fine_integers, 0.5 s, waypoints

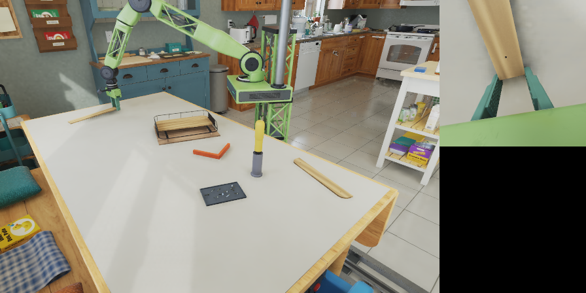R 916 -120 9, 1 0 -100, 63 -78 1, 44. Base. Camera 453 1615 600, -11 -88 -47, -99 13 -1
91600,-11991,868,29554,10494,63,4374,0,0,0

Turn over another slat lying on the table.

91604,-11989,468,29552,10495,8,3397,7,5,4
